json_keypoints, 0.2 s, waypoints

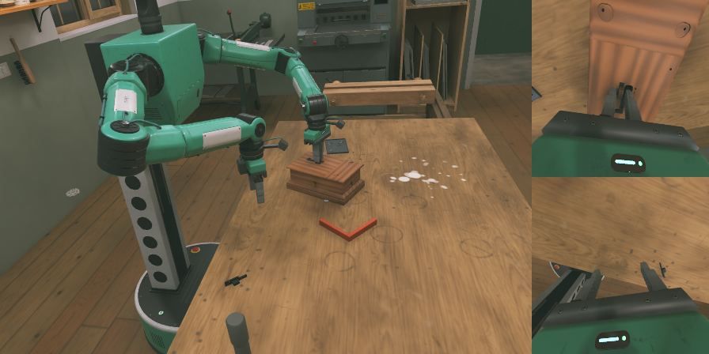R 433 -301 183, 0 0 -100, 48 -88 0, 73. L 578 73 113, 1 0 -100, -45 -89 0, 16. Base. Camera 738 -1306 801, -23 85 -48, 97 21 -10
{"right": {"points": [433.9, -301.1, 302.7, 411.1, -260.3, 182.7, 455.6, -342.5, 182.7]}, "left": {"points": [576.8, 73.5, 232.8, 570.0, 57.1, 112.7, 586.2, 89.4, 112.8]}, "base": [0.0, 0.0, 0.000]}

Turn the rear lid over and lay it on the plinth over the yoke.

{"right": {"points": [435.3, -309.6, 296.6, 413.0, -274.4, 176.8, 453.5, -346.3, 176.6]}, "left": {"points": [577.5, 74.3, 234.9, 570.5, 57.6, 114.9, 586.7, 90.0, 114.9]}, "base": [0.0, 0.1, 0.000]}
